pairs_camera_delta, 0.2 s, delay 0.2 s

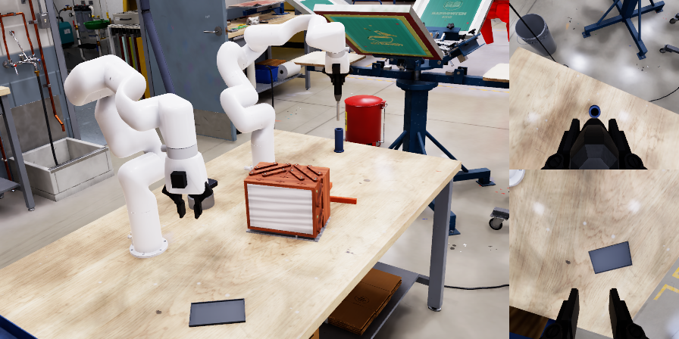R -168 99 1378, 6 92 39, 97 3 -22, 34. L 361 -393 2313, 16 60 78, 97 3 -23, 32. Camera 907, -7 -92 -39

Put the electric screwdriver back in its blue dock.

R: position x=+0 y=+0 z=+0 | L: position x=+7 y=+15 z=+22 rotation rx=+0.3 ry=-2.1 rz=-0.9 grip=-32
